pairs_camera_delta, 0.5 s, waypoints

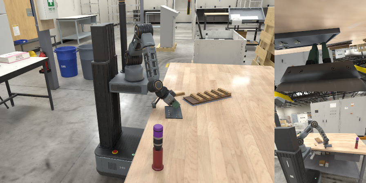R 239 81 1328, 72 60 34, -12 -38 92, 13. Base. Camera 616, -3 -92 -38

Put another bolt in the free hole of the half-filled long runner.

position x=+0 y=+1 z=+1 rotation rx=-0.2 ry=-0.3 rz=+0.3 grip=-13 | base forward=+0 left=+0 turn_left=+0.0
